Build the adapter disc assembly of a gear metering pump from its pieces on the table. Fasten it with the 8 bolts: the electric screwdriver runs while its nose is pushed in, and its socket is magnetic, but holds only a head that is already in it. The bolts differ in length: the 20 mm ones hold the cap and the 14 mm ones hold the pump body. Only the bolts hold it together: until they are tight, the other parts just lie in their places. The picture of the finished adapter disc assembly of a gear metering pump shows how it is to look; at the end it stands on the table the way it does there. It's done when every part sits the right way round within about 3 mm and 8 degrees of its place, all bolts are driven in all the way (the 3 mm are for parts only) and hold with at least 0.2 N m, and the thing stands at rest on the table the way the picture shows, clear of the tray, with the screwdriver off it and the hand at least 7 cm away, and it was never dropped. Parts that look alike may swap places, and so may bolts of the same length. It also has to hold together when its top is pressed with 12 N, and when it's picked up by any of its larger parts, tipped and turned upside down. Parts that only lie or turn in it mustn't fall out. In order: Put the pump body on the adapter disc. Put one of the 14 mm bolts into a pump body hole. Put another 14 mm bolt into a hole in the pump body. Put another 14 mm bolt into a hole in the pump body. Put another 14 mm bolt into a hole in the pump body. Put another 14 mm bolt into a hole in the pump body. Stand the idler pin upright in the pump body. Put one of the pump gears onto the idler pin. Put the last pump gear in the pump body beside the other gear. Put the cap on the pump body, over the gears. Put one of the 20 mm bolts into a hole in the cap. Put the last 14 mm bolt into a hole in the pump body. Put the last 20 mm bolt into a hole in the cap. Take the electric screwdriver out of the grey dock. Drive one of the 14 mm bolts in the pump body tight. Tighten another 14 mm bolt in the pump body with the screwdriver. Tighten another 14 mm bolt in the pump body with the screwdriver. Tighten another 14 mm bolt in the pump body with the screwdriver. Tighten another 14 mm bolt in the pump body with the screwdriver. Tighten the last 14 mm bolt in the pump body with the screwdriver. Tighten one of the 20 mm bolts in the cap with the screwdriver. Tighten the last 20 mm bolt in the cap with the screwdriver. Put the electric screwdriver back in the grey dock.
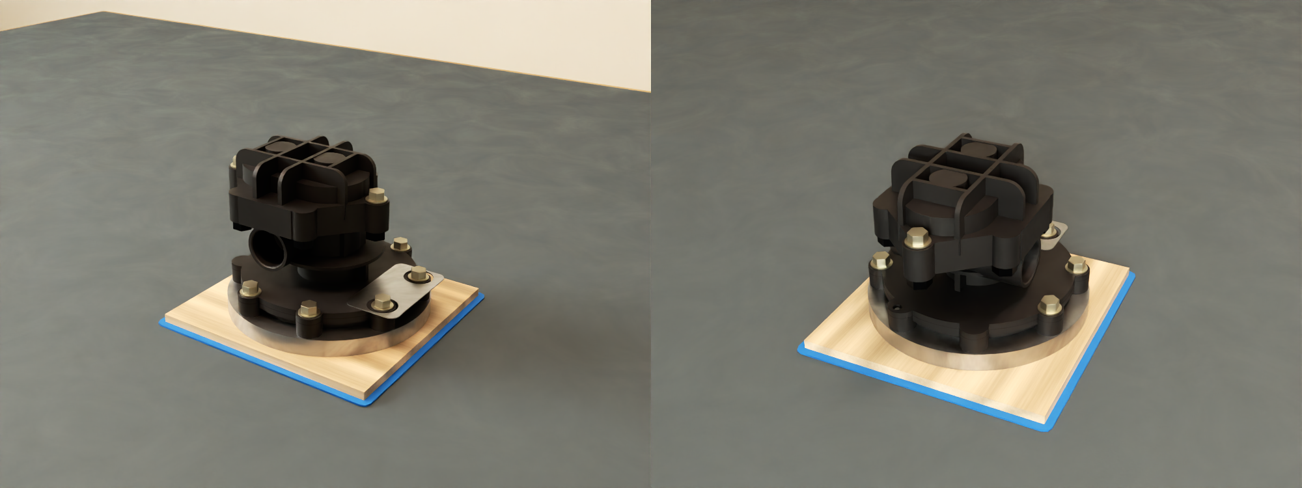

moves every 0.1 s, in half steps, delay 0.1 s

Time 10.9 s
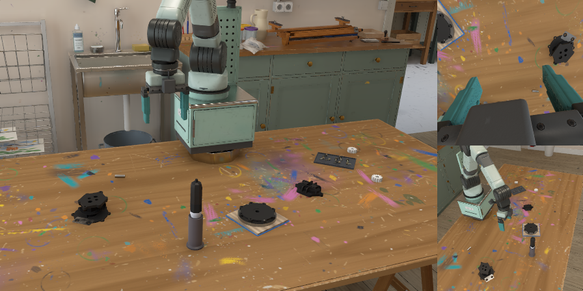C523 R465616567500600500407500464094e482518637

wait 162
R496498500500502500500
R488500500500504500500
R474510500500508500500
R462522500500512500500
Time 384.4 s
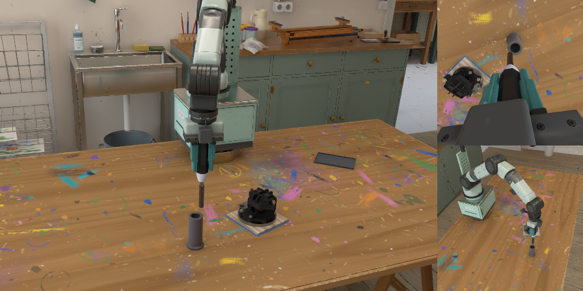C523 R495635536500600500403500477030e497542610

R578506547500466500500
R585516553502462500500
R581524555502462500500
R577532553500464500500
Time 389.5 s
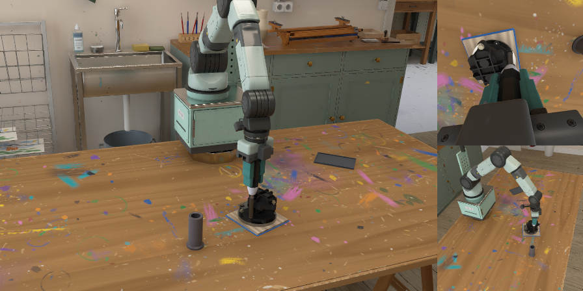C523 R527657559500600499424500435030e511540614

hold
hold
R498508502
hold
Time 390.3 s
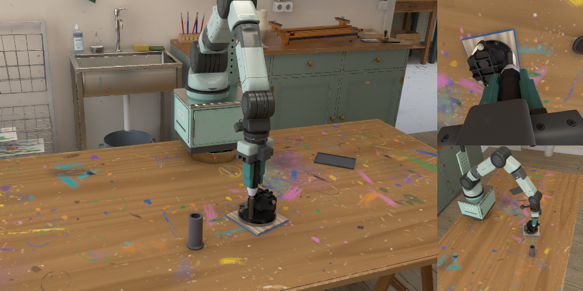C523 R527658559500600499424500435030e511541613

hold
R498508502
hold
hold
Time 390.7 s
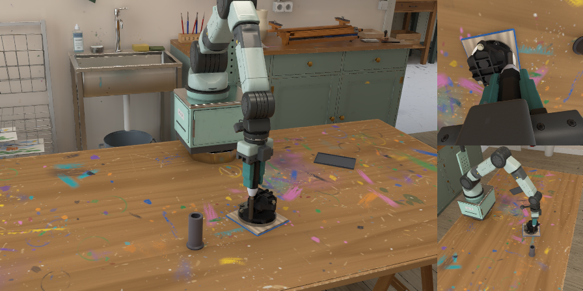C523 R527658559500600499424500435030e511541613

hold
hold
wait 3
Re488504494
hold
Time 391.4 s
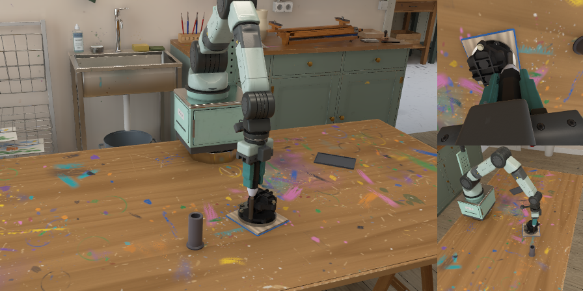C523 R527658559500600499424500435030e510541613

hold
R498504502
R498500502
R498490502
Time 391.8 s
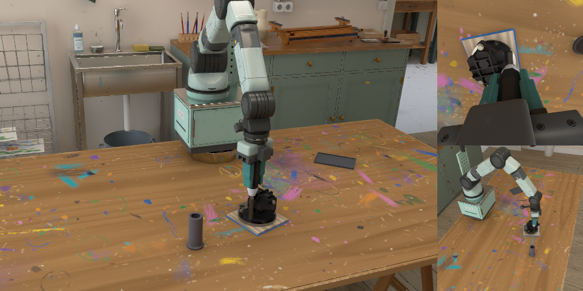C523 R527658559500600499424500435030e509541613

R496480504
R488472510
R480470516
R478478524
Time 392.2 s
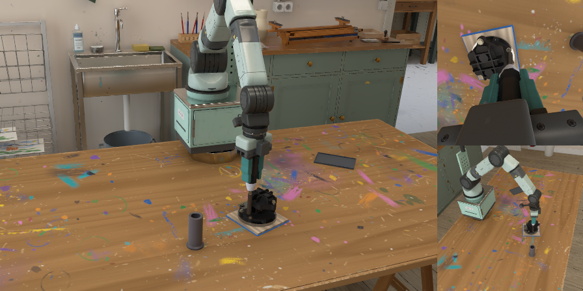C523 R524653561500600500424499435030e508537616

R478488528
R482494526
R488496518
R496498510
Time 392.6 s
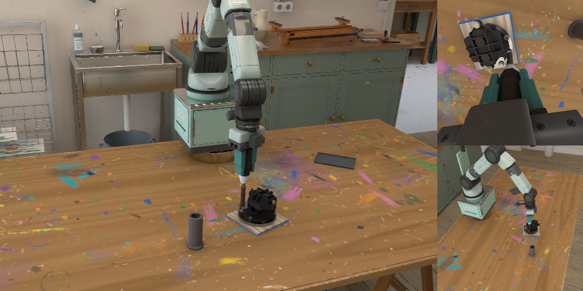C523 R520652566500600499424499435030e505533619

hold
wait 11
R500500500
R500506500
R500514500
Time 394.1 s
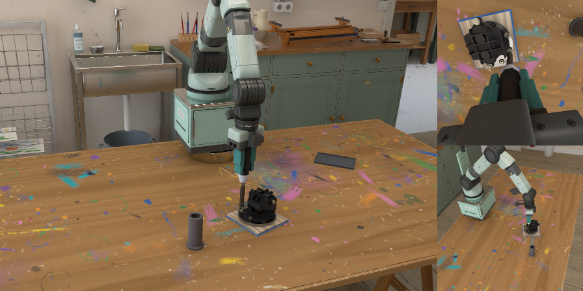C523 R520652566500600500424499435030e506533619

R500516500
R500514500
R500510500
R500508500
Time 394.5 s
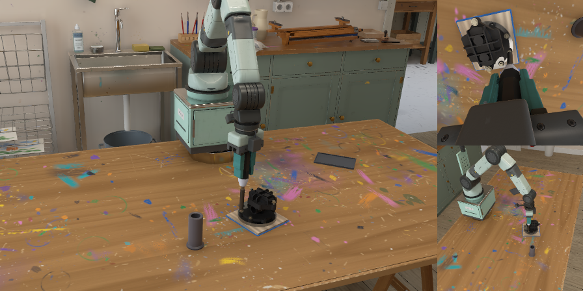C523 R520655566500600500424500435030e506535617

R500510500
hold
hold
hold
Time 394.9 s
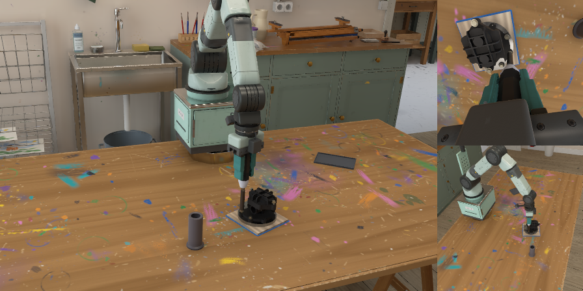C523 R521656566500600499424500435030e506535617

hold
R498506502
R498506502
R498504502
